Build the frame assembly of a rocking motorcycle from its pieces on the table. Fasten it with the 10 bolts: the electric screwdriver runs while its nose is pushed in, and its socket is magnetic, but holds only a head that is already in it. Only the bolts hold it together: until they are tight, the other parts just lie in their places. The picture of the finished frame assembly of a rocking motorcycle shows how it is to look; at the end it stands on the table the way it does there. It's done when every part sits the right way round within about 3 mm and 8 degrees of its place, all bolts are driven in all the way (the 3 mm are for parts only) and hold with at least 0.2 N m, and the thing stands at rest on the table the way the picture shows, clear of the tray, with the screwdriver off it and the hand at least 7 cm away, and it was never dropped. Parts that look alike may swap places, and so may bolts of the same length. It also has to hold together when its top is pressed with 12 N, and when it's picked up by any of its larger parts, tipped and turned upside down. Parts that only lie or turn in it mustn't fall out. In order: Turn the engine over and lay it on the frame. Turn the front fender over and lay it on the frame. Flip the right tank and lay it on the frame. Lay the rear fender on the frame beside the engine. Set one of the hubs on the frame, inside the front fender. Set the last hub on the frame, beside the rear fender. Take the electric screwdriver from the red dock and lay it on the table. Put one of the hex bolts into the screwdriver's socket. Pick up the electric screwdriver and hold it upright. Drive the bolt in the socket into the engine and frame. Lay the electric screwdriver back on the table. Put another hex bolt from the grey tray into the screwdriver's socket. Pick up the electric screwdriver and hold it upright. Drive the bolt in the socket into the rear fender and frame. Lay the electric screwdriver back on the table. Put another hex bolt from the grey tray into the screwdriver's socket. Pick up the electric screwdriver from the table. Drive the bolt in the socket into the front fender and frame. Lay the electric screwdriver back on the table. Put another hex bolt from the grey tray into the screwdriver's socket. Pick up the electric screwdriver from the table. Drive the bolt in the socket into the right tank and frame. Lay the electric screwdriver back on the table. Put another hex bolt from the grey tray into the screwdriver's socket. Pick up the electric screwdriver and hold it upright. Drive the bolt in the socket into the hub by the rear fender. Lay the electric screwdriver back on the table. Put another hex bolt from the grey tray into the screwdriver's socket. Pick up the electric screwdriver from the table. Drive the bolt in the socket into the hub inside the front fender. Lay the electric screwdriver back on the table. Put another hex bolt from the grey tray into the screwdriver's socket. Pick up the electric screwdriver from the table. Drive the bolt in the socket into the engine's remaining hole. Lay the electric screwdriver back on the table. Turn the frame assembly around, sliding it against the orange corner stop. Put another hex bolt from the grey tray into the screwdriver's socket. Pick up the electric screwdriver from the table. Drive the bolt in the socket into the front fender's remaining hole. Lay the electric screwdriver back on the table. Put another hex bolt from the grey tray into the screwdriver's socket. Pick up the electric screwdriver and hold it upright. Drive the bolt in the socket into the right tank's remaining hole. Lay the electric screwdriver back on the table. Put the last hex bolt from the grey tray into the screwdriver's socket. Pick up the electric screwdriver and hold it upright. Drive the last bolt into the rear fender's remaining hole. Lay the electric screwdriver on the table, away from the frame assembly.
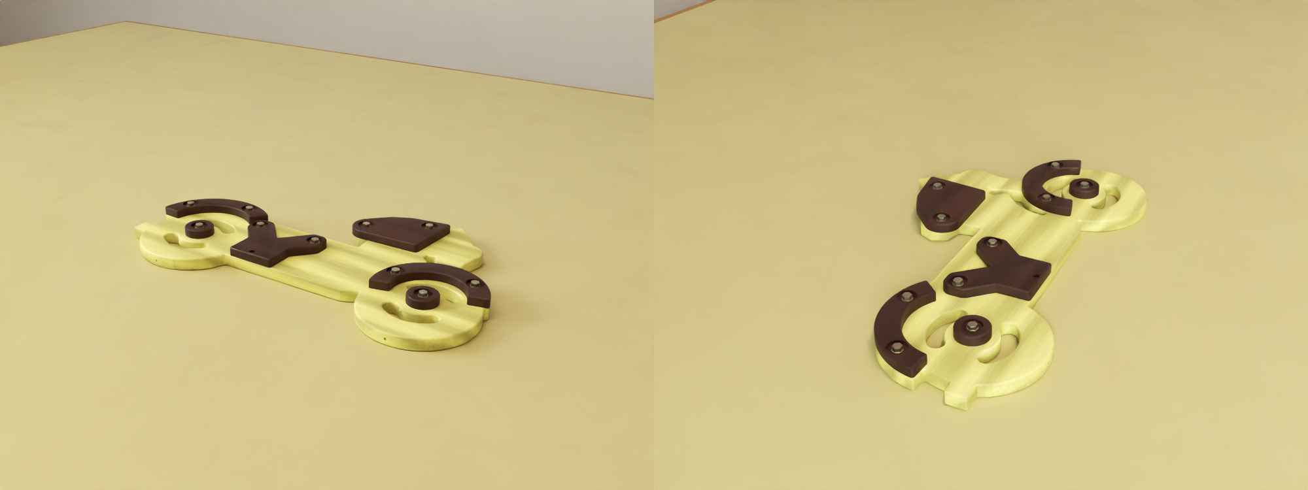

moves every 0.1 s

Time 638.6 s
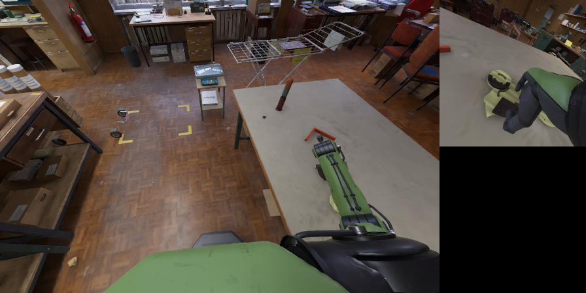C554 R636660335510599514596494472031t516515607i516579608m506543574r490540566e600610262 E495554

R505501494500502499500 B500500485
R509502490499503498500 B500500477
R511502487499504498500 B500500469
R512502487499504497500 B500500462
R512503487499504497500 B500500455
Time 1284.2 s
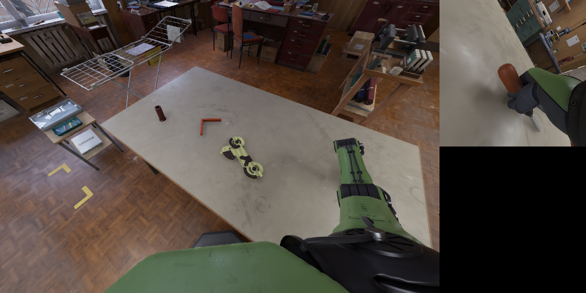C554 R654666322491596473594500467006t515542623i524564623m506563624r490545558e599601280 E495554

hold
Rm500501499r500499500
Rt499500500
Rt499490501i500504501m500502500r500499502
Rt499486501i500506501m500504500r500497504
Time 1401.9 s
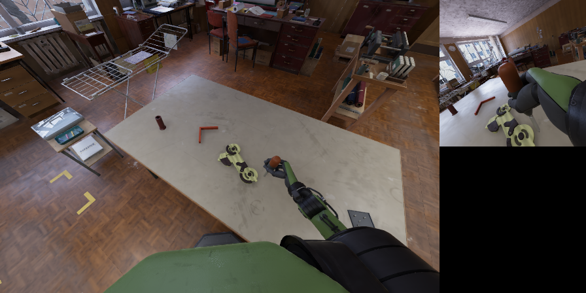C554 R553641329426546550546480587001t516546622i524562623m507561624r490545559e602607218 E495554

R461488506501513503500m498491496
R462484506500512502500
R467481504499509501500m499491496
R475482502498507500500
R486488500
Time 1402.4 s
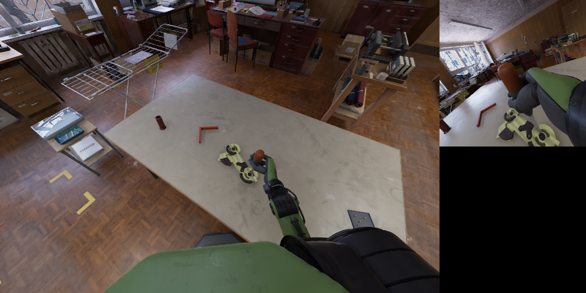C554 R537634331435545561561482578001t516546622i524562623m506561624r490545558e571624212 E495554

hold
hold
hold
hold
hold
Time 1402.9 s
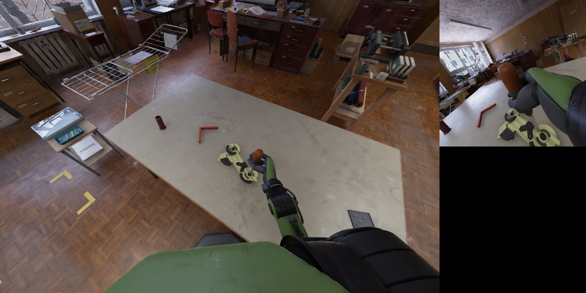C554 R536633331435545562561482577001t516546622i524562623m506561624r490545558e569625212 E495554

hold
R499499500 B500500509
R495499500501501499500 B500500524
R490498502 B500500535
R489498503501502498500 B500500533
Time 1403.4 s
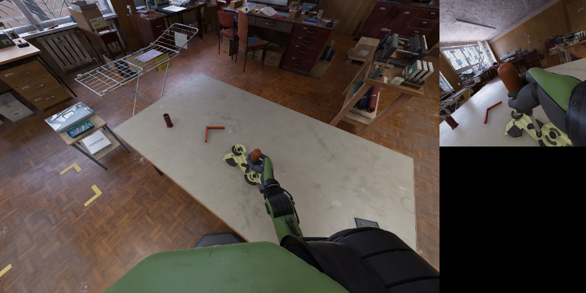C554 R533632332436544563562481576001t516546622i524562623m506561624r490545558e564626211 E495554

R495499501500501499500t500518492 B500500519
R505500497499499500500
R511500496499498501500
R510499498499499501500t500519491r500499499
R504500500
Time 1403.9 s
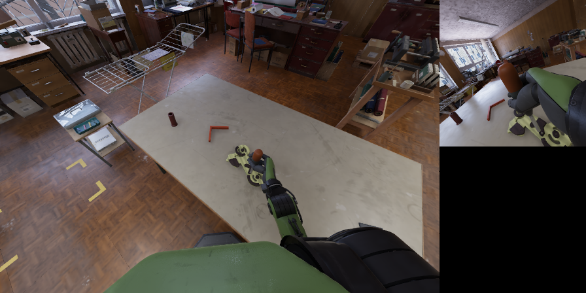C554 R536633331435545562561483577001t516546622i524562623m506561624r490545558e567625212 E495554

R500499500
R499499499500500500500
hold
hold
Rt499519491
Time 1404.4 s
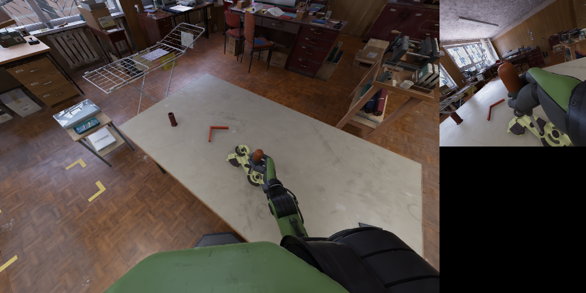C554 R536633331435545562561483577001t516546622i524562623m506561624r490545558e569624212 E495554

hold
hold
hold
hold
R501503502499501500500
R502511506496502501500
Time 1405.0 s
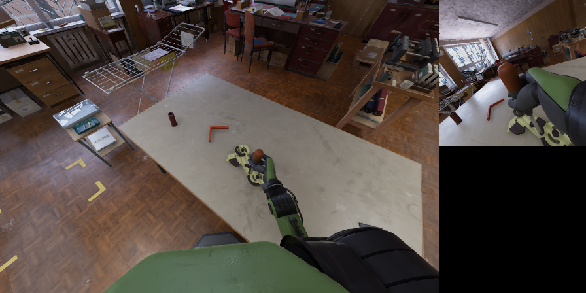C554 R536634332435545562562484577001t516546622i524562623m506561624r490545558e569625212 E495554

R503519509494504502500
R504525511493504502500
R503524510494504502500
R501520505
R499512502
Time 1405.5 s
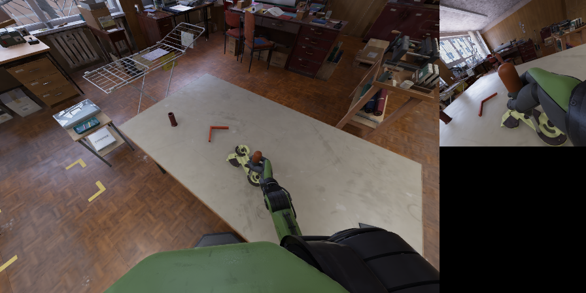C554 R538645336437548561566493574001t516546622i524562623m506561624r490545558e565627216 E495554

R499505500
hold
hold
hold
hold
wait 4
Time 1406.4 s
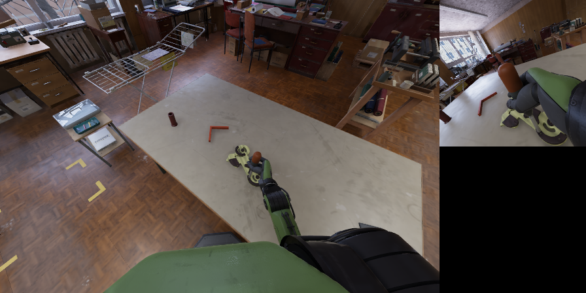C554 R538646336437548561566493574001t516546622i524562623m506561624r490545558e564627216 E495554

hold
hold
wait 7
Rm499491495
hold
hold
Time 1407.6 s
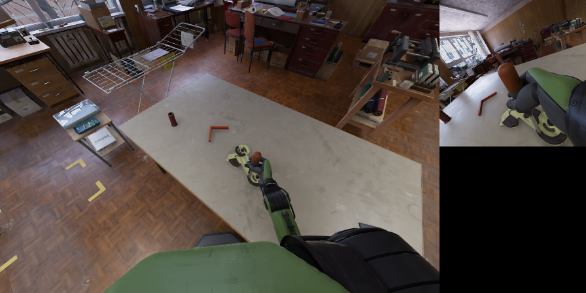C554 R538646336437548561566493574001t516545622i524562623m506561624r490545558e564627216 E495554

hold
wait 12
Rt498518492
hold
hold
Rt499519491
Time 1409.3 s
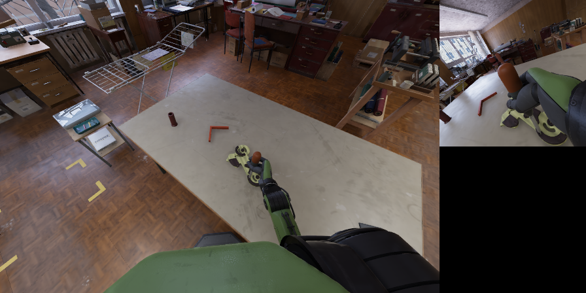C554 R538646336437548561566493574001t515545622i524562623m505561623r490545558e564627216 E495554

hold
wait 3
R500500500
R500503501
R499504501t498519491
R499502501
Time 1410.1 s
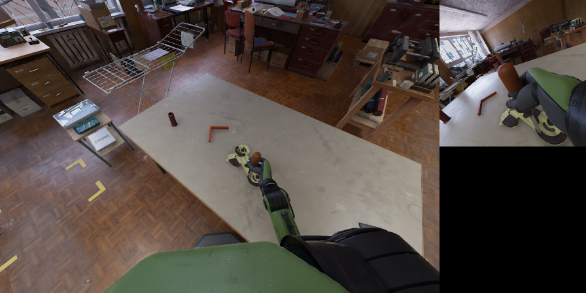C554 R538647336437548561567493574001t516545622i524562623m505561623r490545558e564628217 E495554

hold
hold
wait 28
R500499499
hold
R500500499
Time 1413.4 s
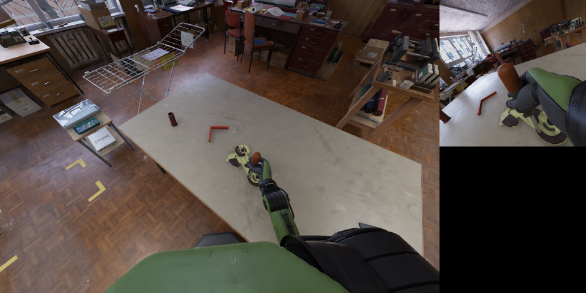C554 R537648336437548561567493574001t515545622i524562623m505561623r490545558e564628217 E495554

hold
R500502500
R500502500
hold
R500501500
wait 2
Rr500499499
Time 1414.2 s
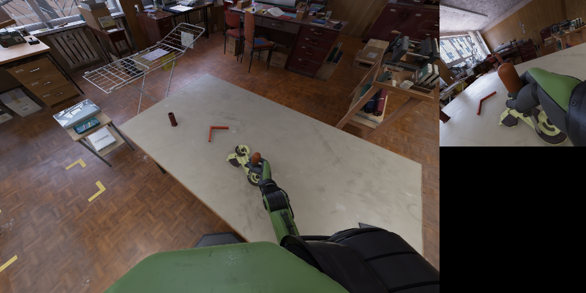C554 R538648336437548561566493574001t516545622i524562623m505561623r490545558e563628217 E495554

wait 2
Rt497518492
hold
Rm500492496
Rt498520491i499496499
hold
Rt497519491
